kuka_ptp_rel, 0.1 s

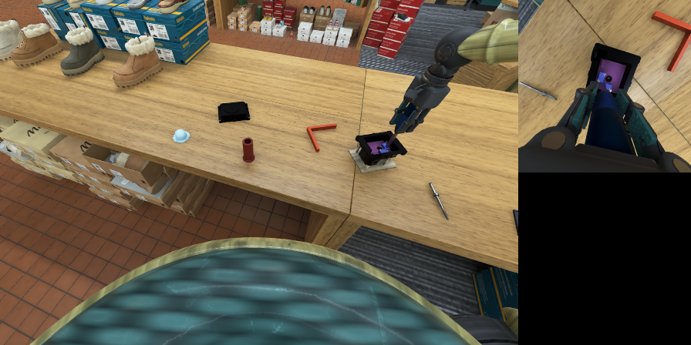R joints 147 49 17 108 -61 -60 -76, 685 -431 186, 2 1 -100, 97 24 2, 31. Torso joints 574. Base. Camera 122 4 653, 59 3 -81, 6 -100 0

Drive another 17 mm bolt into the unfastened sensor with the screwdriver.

GRIP(0.0)
